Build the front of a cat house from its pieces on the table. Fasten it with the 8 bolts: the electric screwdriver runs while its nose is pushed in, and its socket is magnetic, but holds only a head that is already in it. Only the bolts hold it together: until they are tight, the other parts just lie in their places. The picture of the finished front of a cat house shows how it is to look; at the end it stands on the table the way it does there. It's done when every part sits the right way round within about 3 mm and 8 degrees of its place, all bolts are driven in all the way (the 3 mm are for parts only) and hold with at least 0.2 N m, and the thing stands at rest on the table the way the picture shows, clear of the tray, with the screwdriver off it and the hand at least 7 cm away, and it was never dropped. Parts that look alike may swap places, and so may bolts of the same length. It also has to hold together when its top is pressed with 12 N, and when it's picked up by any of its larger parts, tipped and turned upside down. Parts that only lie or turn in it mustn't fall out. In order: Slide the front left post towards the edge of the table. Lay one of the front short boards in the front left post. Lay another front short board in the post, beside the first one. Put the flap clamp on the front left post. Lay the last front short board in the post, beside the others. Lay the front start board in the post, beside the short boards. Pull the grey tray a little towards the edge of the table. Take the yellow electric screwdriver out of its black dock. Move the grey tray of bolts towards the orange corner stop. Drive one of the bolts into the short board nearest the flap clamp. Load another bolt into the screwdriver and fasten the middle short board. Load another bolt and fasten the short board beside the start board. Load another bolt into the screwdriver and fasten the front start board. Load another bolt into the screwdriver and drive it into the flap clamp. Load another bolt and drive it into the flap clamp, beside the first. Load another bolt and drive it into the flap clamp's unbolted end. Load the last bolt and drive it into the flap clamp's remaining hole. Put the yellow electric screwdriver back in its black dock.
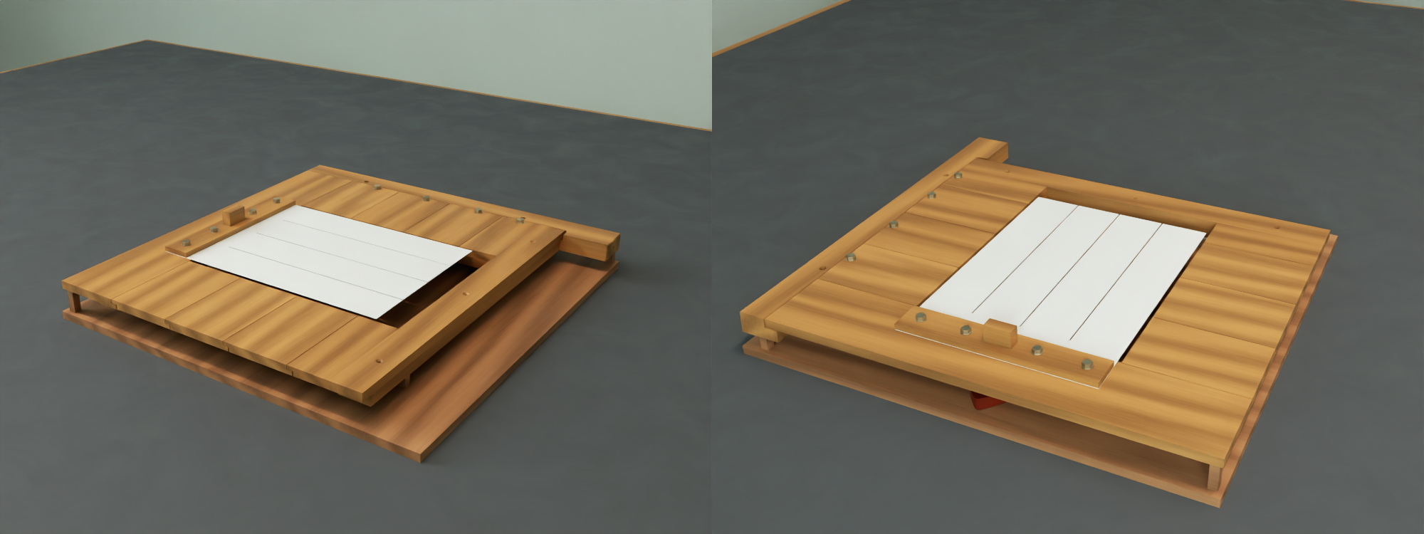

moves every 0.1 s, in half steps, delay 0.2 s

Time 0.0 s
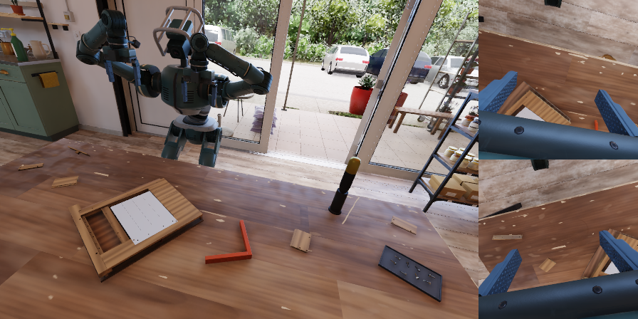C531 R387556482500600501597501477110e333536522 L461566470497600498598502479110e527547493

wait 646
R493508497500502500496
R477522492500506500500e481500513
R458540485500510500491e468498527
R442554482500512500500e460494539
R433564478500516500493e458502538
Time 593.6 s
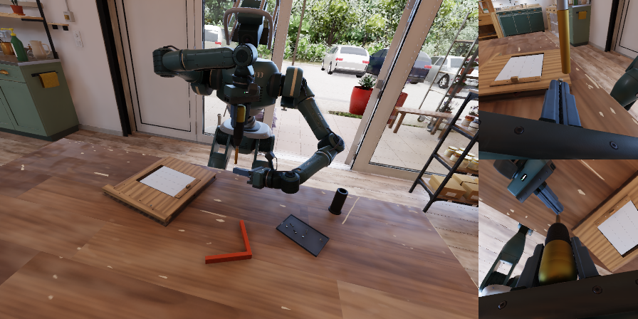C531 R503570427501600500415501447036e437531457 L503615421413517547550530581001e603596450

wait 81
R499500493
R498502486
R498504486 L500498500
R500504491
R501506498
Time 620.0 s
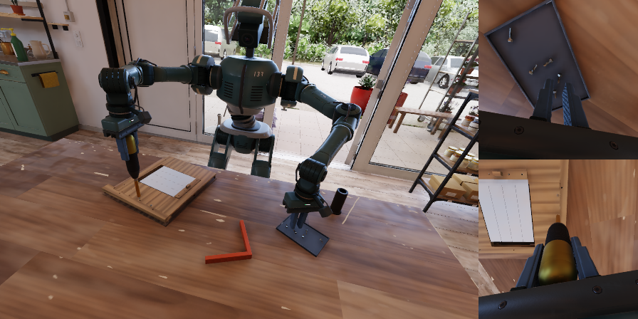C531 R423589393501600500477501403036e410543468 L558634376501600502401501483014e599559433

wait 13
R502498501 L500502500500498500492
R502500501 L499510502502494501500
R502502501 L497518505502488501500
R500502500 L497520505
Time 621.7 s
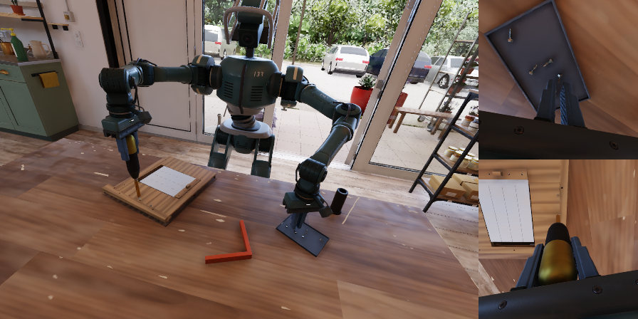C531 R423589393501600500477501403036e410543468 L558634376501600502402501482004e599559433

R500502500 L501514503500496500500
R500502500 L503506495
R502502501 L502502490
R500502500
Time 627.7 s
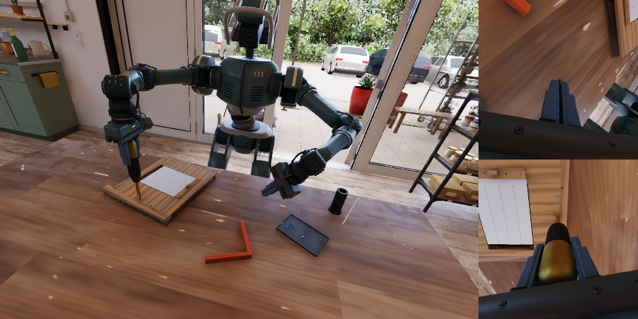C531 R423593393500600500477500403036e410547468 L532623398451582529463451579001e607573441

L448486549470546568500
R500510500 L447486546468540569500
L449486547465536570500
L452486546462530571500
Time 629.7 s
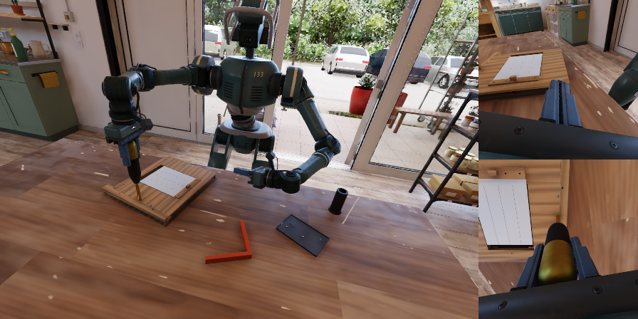C531 R423594393500600500477500403036e410548468 L504615422414518548551530581001e601599453

hold
hold
hold
hold
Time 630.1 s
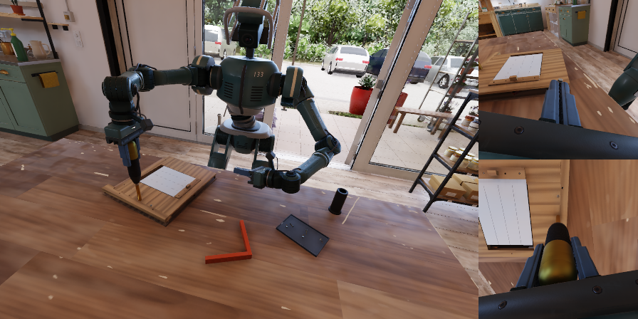C531 R423594393500600500477500403036e410548468 L504615422414518548551530581001e601599453

hold
hold
hold
hold
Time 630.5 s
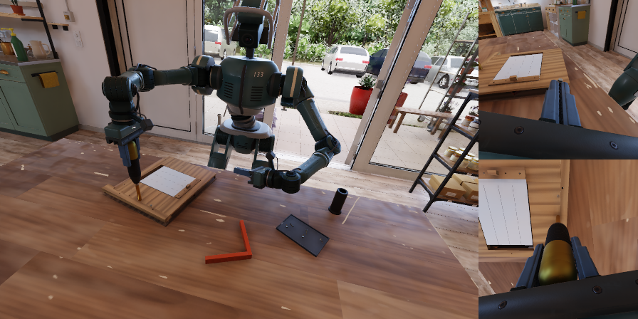C531 R423594393500600500477500403036e410548468 L504615422414518548551530581001e601599453

hold
R500504500
R500498500
R500496500498498499500
R500498500498494499500
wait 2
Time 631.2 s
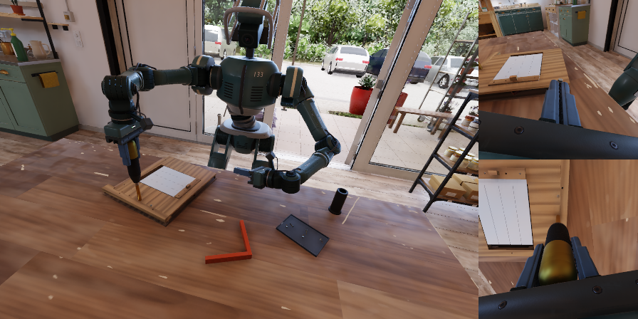C531 R423593393500600500478500403036e409548468 L504616422414518548551529581001e601599453

R500492500500500500500
R499482502
R499480502
hold
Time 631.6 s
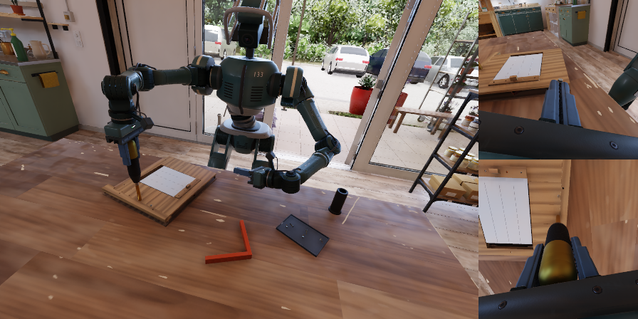C531 R423593393500600500480500402036e409548468 L504615422414518548551529581001e601599453

hold
hold
hold
hold
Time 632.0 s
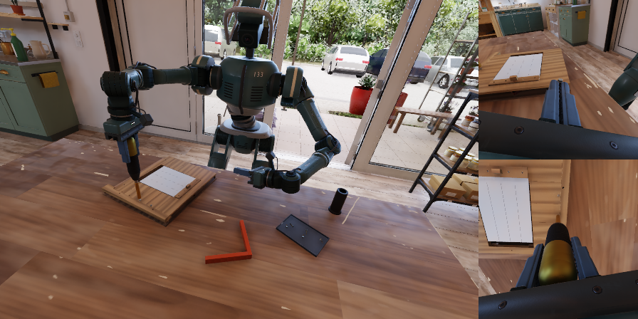C531 R423591394501600500480500402036e409547468 L504615422414518548551529581001e601599453

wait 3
R502490501
R504472502
R515452505500504500500
R540442514500512500500
R566446524500518500500
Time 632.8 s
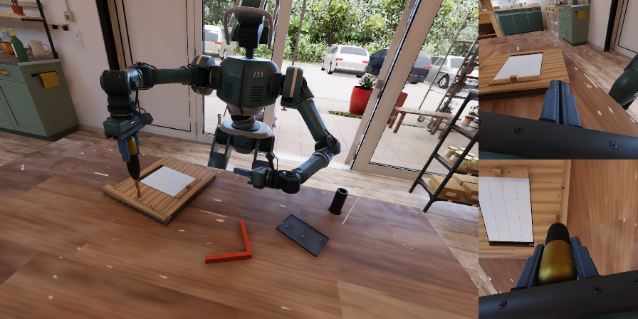C531 R423589394501600500480500402036e409546468 L504616422414518548551529581001e601599453

R585462535500524500500
R595476542500528500500
R597486543500528500500
R598484541501528498500
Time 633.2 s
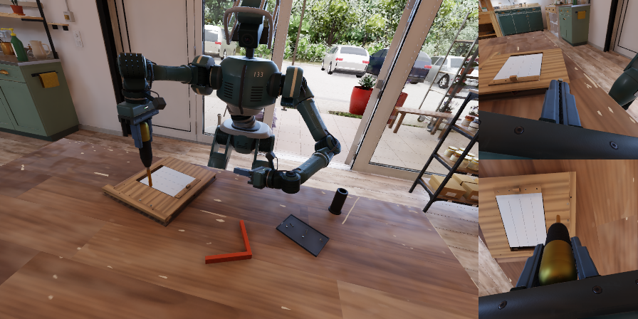C531 R435579398500600500468500405036e410541468 L504616422414518548551529581001e601599453

R599482540501528498500e519472491
R601480539500528500500
R600480536500528500500
R600482536500528500500e542478480
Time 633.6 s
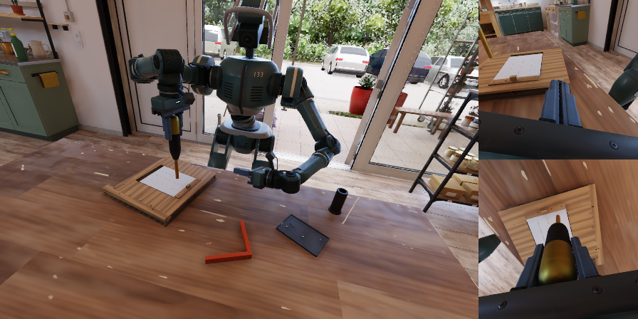C531 R455576407501600500449500414036e412539467 L504616422414518548551529581001e601599453

R596482536500528500500 Le505496498
R593482537500528500500
R596480541501526498500
R595480542501526498500
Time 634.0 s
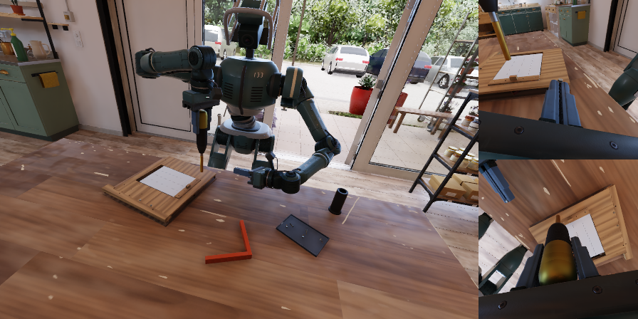C531 R476573415500600500433500426036e420534463 L504616422414518548551529581001e601599452

R597480543500526500500
R582486536500524500500
R553500523500516500500
R524510509500508500500
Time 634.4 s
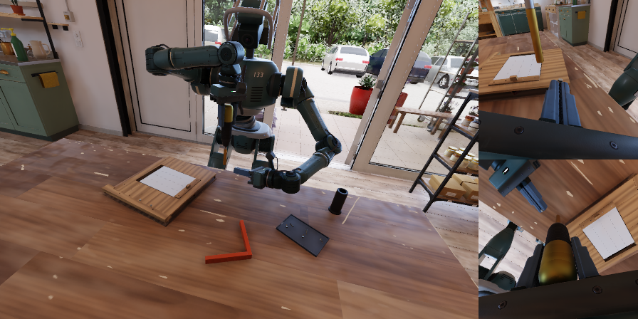C531 R496569424500600500420500440036e432530459 L504616422414518548551529581001e601599452

R507508503500504500500
hold
hold
hold
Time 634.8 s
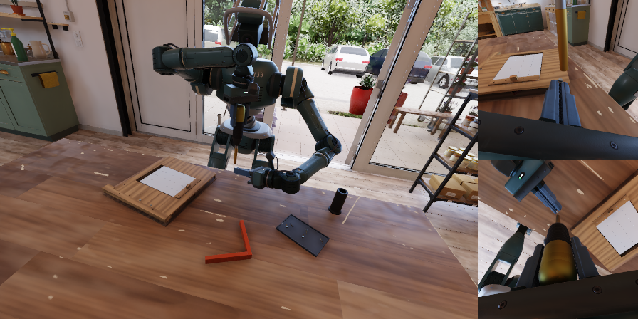C531 R503570427500600500415500447036e437529458 L504616422414518548551529581001e601599452

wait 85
R503500493
R506502483
R507504481
R503504488
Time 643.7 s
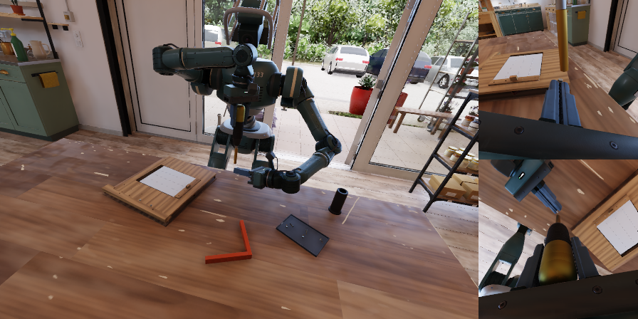C531 R503570427500600500415500447036e437529458 L504616422414518548551529581001e601599452

R500506496
R499506502
R503504504
R505502504
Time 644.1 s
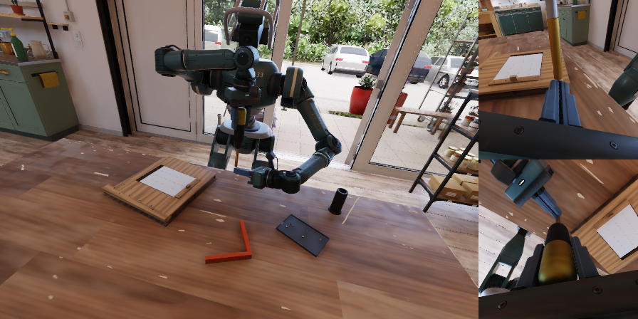C531 R504572424500600500415500447036e439530457 L504616422414518548551529581001e601599452

R505500504
R505500504
R504500506 L500498500505500498500
L501498503515500492500
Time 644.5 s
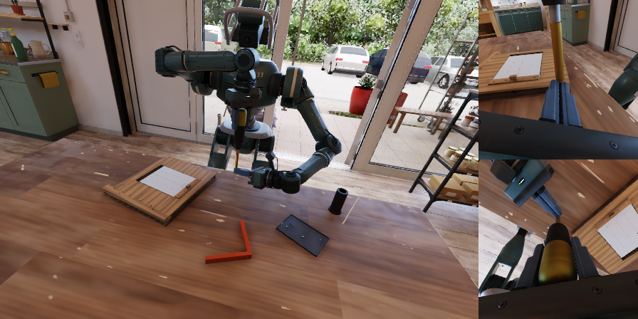C531 R505573425499600500415499447036e439530457 L504616422414518548551529581001e601599452

L501498503522498486500
R500500500 L501498503526498483500
L502498501526500483500
R500500500 L501498503523500484500
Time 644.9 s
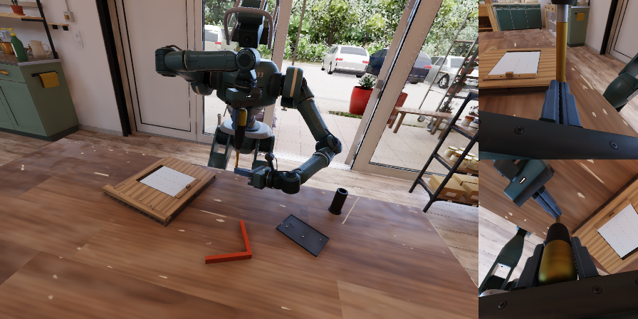C531 R505573425499600499415499447036e439530457 L504616422415518549552519583001e602598452

R498502499501478498500 L501498503518500491500
R498502499501438498500 L499498502509500495500
R498502499501408498500
R498502499501398498500
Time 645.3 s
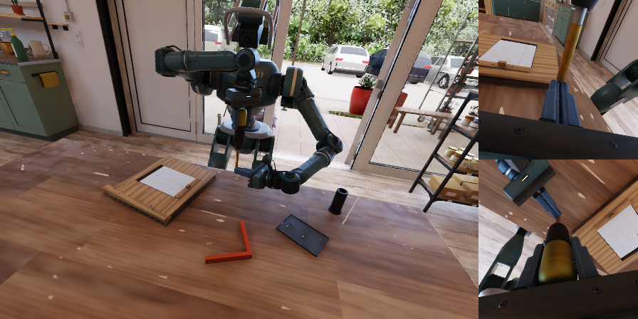C531 R505573425499600500418499443036e439530457 L505617423417519552553500585001e601597450

R499502497501396498500
R499502497501390498500
R498500499500414500500
R500500500498454499500
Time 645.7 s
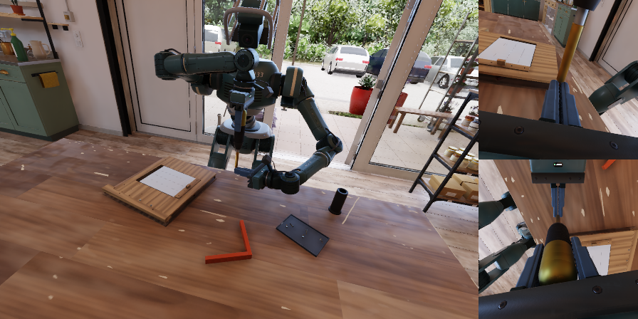C531 R505573425500600500475500403036e439533456 L505617423417520552553498585001e601597450

R500500500498510499500
R500500500500562500500
R500498500500572500500
R502498501498540499500
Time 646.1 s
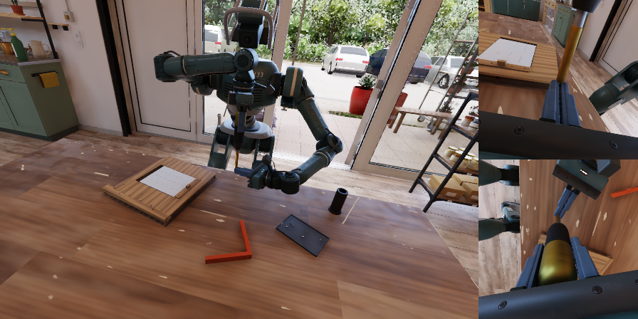C531 R505573424500600500509500400036e438535456 L505617422417520552553499585001e601597450

hold
R500500500500502500500
hold
hold
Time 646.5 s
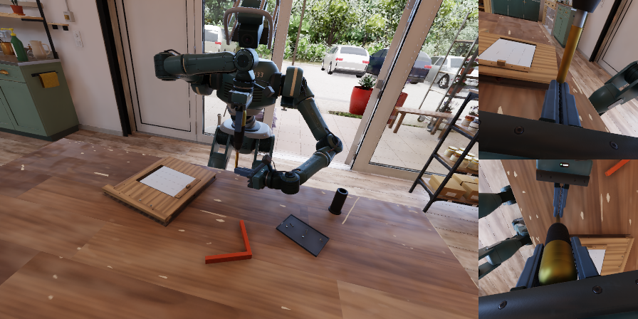C531 R505573425500600500476500403036e438534456 L505617423417519552553499585001e601597450

hold
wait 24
L500500500500500500515
L500500500500500500513
hold
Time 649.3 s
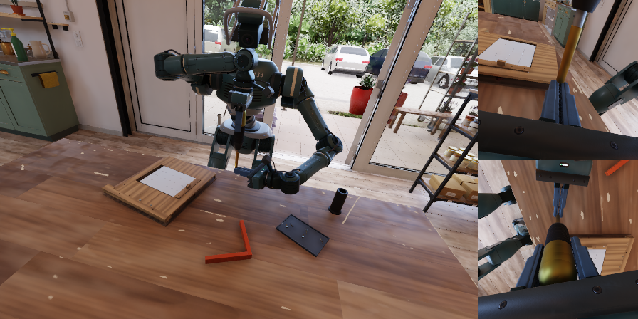C531 R505573424500600501476500403036e438534456 L505617423417519552553499585001e601597450

hold
R495496502 L506500496
R480492506 L520500485503498495500
R458490505 L539504469506496478500
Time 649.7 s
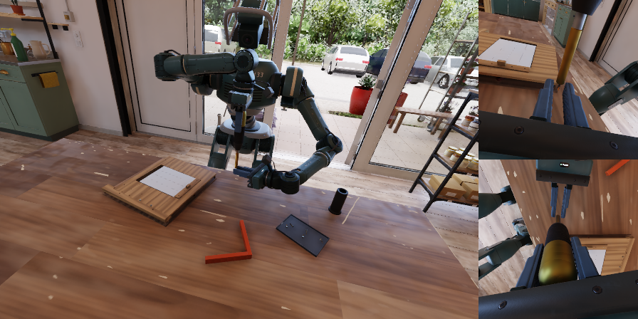C531 R505574424500600501476500403036e438534456 L504617422417519552553499585014e601597450

R435498494 L554514450512490450500
R416506481 L567524437517480426500
R406510469 L577526426517470413500
R407506467 L579524422516462410500
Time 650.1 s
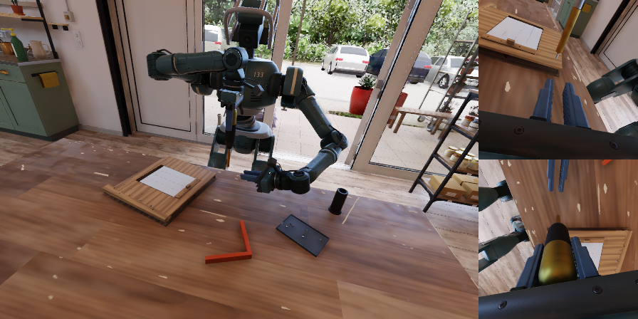C531 R497573425500600500476500403036e431534458 L512618417419531551549486586014e604592448

R408506470 L579522420512454413500
R405506471 L582520419507448415500
R403510472500500500500 L584518420502442419500
R404510475 L585518418497438426500
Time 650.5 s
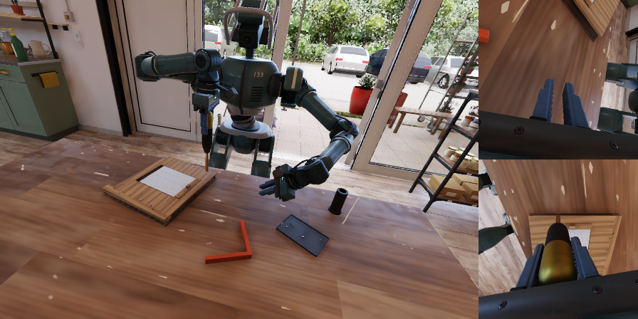C531 R475575417500600500476500403036e419537463 L531624399444575536498456590014e607577442

R402510474500498500500 L584526420492434432500
R402508474 L580532423488436441500
R399510475 L580540427484438449500
R401512476 L574542435484442459500
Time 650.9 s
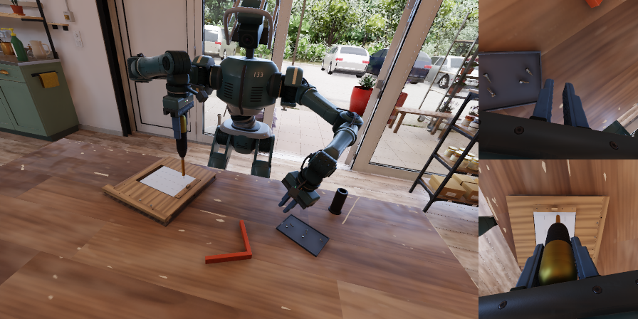C531 R457578412501600500477501403036e410540469 L548626385473595518446470579014e605568438

R406510474 L553534452487456472500
R407506472 L534524470491472482500
R408506470 L515512487493486490500
R410510471
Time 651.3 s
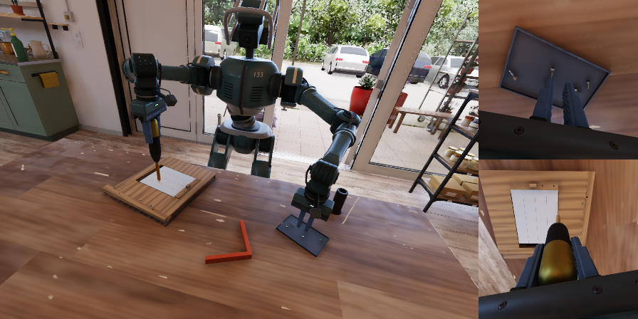C531 R434581406501600501477501403036e404542473 L564634372501600502413499549014e601567436

R417514474
R433518478
R458526485
R486526493
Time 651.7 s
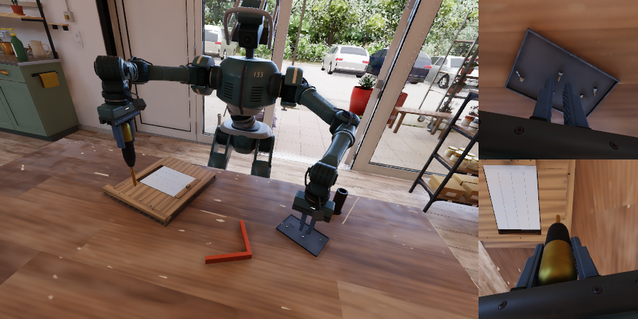C531 R415584400501600501477501403036e403543474 L565634371503600500411503546014e601567435

R498520499 L500500500
R502510501
hold
hold
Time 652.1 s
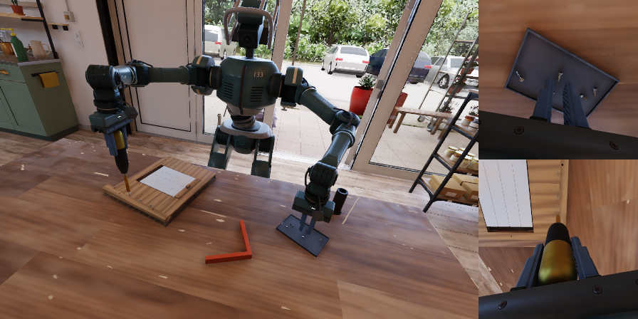C531 R412589399500600501477501403036e403546473 L565635371503600500411503546014e601567435

hold
hold
hold
L500500500
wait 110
L500500500499500502492
R499498502 L500508500501504503500
L502516501502506501500
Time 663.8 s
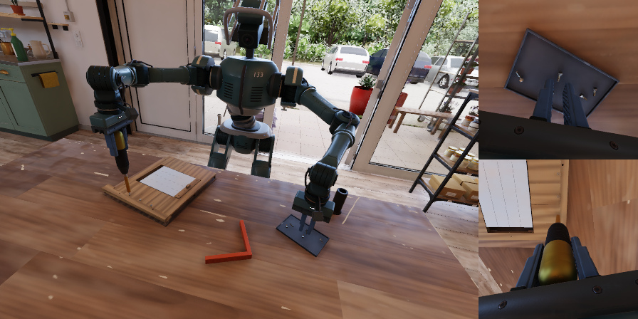C531 R412589399500600501477501403036e403546474 L565635371503600500411503546014e600567435

R497500501 L502516501502504501500
R497502501 L500512500
R499502502 L497508496
R502502501 L494504493
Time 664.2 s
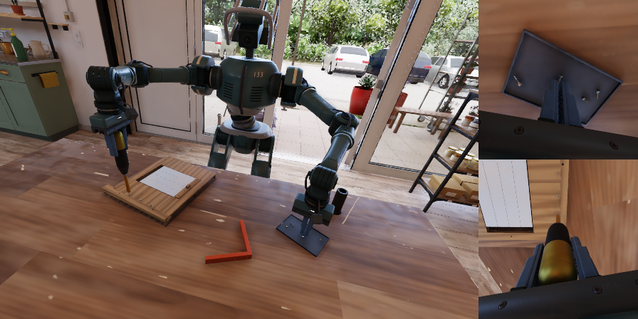C531 R412590399501600501477501403036e403546474 L566637371502600501413501548003e600568435

R500504500 L495500491
R500504500 L495498491
L496498494
L499500497500502500505
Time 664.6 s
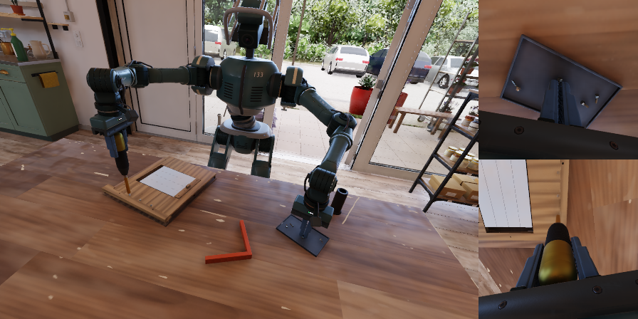C531 R412591399500600501477501403036e403546474 L565638369502600501412501548003e598569435

hold
L500500500
hold
hold
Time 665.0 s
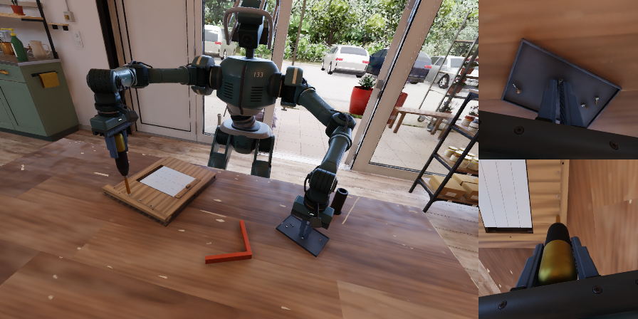C531 R412591399500600501477501403036e403547474 L564638369502600501413501549007e597569434

L501500503
L503500504
L503502504
L501506503
hold
L502502501500500500503
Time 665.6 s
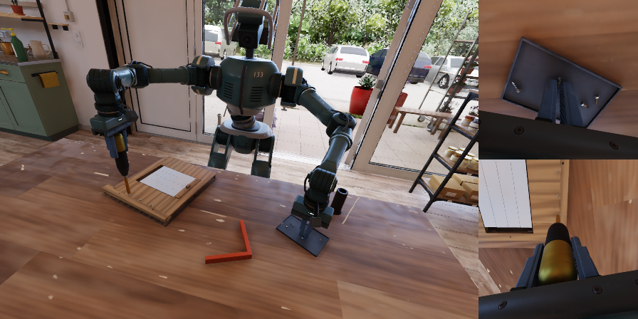C531 R412591399500600501477501403036e403547474 L565638369502600501413501549007e597569434

L502500501500500500503
hold
L500500500500500500497
hold
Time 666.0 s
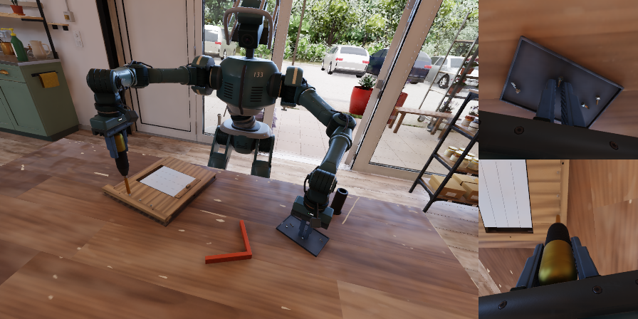C531 R412591399500600501477501403036e403547474 L565639369502600501413501549010e597569435

hold
hold
L499500497
L498500495
L495502496
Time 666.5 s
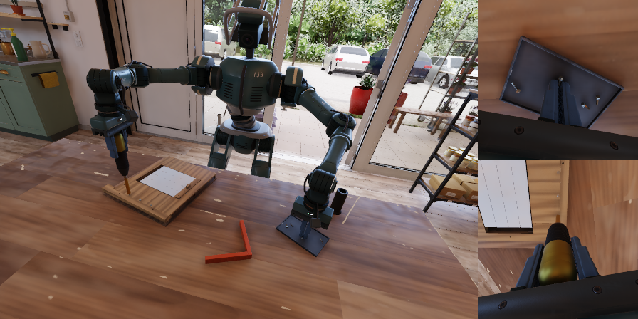C531 R412591399500600501477501403036e403547474 L565639369502600501413501549003e597569435

L497504496
hold
L501502498500498500495
hold
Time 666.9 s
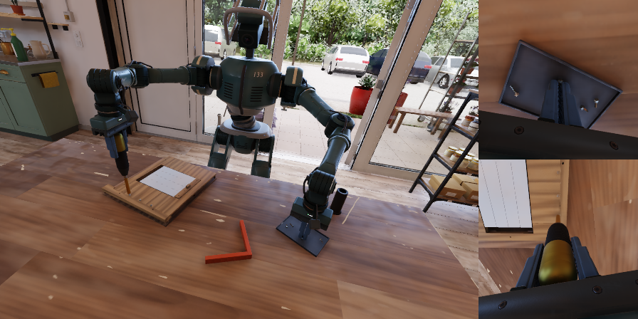C531 R412591399500600500477501403036e403547474 L564639368502600501413501549003e596569434

hold
hold
hold
hold
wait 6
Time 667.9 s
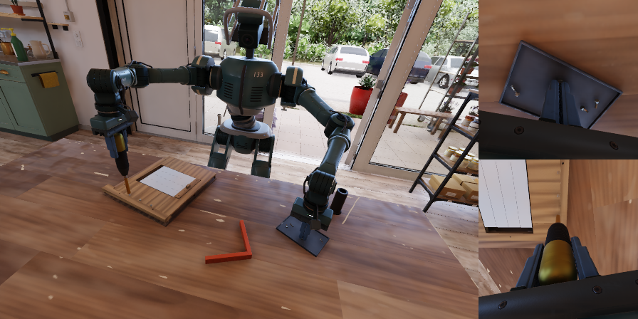C531 R412591399500600500477501403036e403547474 L564639368502600501412501548001e596569434

hold
Re501514498 Le504516506
Le504516506
Le502514505
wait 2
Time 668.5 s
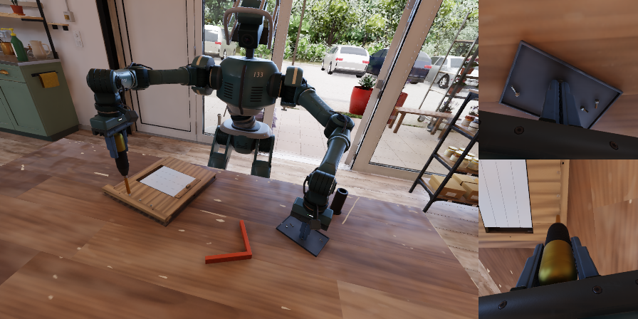C531 R411591399500600500477501403036e403549474 L564639368502600501413501548001e596570434

hold
R500504500 L499488502499502502500
R501512498 L494468504501506503500
R502514501 L474452523505522513500
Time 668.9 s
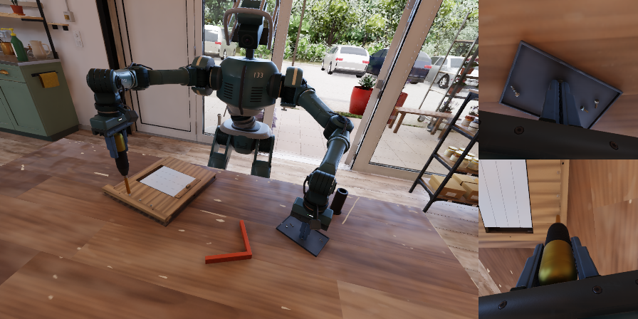C531 R411591399500600500477501403036e403549474 L564639368502600501413501549001e596571434

R502512501 L447450548511546527500
R500514500 L435458564513562537500
R500512500 L426460573512570545500
R500510500 L422468581508570553500
